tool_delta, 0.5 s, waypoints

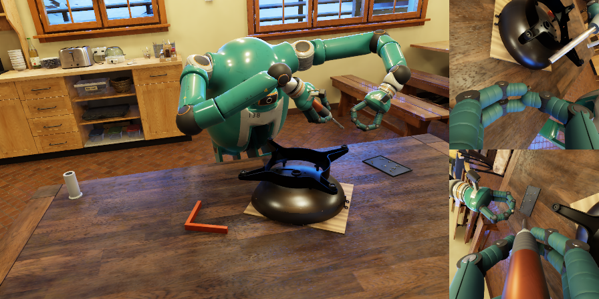R 307 354 1025, 69 65 31, -40 70 -59, 19, tips 0 -19 146, 12 17 146, -12 17 146. L 443 438 1086, -67 69 -27, -74 -56 39, 0, tips 0 5 128, 12 -5 130, -12 -5 130. Base. Camera 614, -3 41 91, 100 8 0

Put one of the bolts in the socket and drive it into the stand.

R499499499499500500485t500517493i500488495m500487495 L500501500501499500501t500498499i500500500m500502499 B507500514
